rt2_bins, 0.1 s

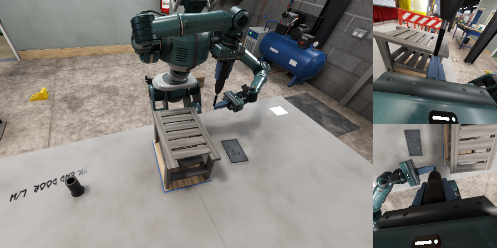R 385 6 393, 0 -2 -100, 0 -100 2, 37. L 386 18 229, 0 -99 -12, -100 0 0, 0. Base. Camera 914 -435 735, -63 36 -69, 41 90 10

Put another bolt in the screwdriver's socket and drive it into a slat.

0 128 128 129 128 128 128 254 128 128 128 128 128 128 255 128 128 128
